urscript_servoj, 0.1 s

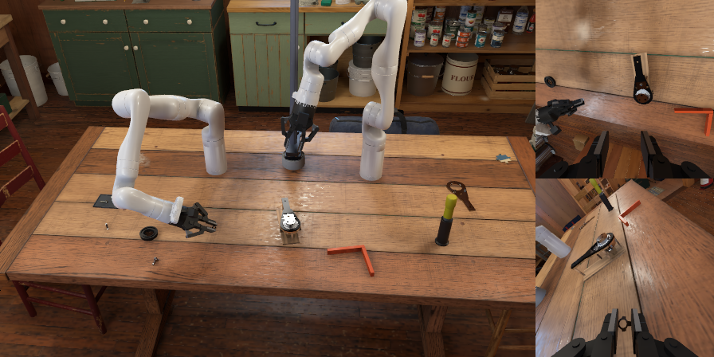R joints -28 61 -19 79 -30 77 98, 527 -258 859, -24 79 -56, 85 -11 -51, 15. L joints 34 0 -12 104 3 52 129, 365 30 1106, 31 -26 -92, -1 96 -28, 38. Camera 1814 136 2060, -79 -11 -60, -11 99 -4
servoj([-0.4915, 1.0563, -0.3396, 1.3831, -0.5217, 1.3361, 1.7177]) # right
rq_move(211) # right
servoj([0.5901, 0.0052, -0.2147, 1.8188, 0.0553, 0.9074, 2.2569]) # left
rq_move(143) # left

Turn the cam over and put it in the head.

servoj([-0.4831, 1.0716, -0.3208, 1.3973, -0.6024, 1.4114, 1.5208]) # right
rq_move(239) # right
servoj([0.6406, 0.0381, -0.2620, 1.8940, 0.1818, 0.6780, 2.0600]) # left
rq_move(166) # left
